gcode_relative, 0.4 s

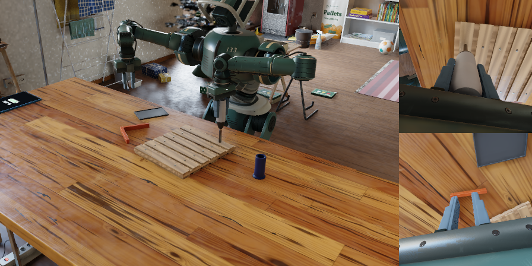R 385 -301 944, 0 1 -100, -88 47 1, 23. L 326 154 920, 0 1 -100, 97 -25 0, 37. Base. Camera 1589 964 1592, -72 -52 -45, -59 80 2

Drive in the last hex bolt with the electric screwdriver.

T2 G91 G1 X0.5 Y0.4 Z0.2 A0.0 B0.0 C0.0 S0.3
